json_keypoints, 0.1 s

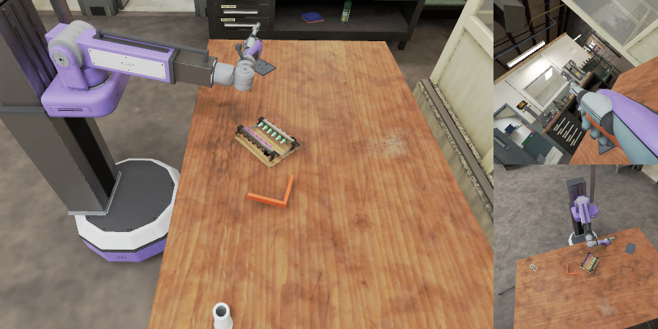R 617 138 1058, -52 86 3, 86 51 6, 0, tips 66 95 80, 21 32 69, 5 31 69, -11 30 70, -28 37 72. Base. Camera 653 -1021 1655, -1 66 -75, 100 2 0
{"arm": {"points": [678.7, 35.5, 1054.7, 608.1, 133.0, 1057.6, 625.2, 143.3, 1058.8], "thumb": [65.6, 94.8, 79.6], "index": [21.5, 32.0, 68.6], "middle": [4.7, 31.0, 69.2], "ring": [-10.7, 30.4, 69.5], "little": [-27.6, 37.2, 72.4]}, "base": [0.0, 0.0, 0.000]}

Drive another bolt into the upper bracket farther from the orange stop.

{"arm": {"points": [695.9, 96.8, 1050.3, 617.0, 187.7, 1052.5, 633.1, 199.5, 1053.8], "thumb": [64.7, 96.1, 80.1], "index": [21.5, 32.6, 62.7], "middle": [5.0, 32.9, 63.1], "ring": [-10.8, 31.6, 64.5], "little": [-27.7, 36.7, 70.1]}, "base": [0.0, 0.2, 0.000]}
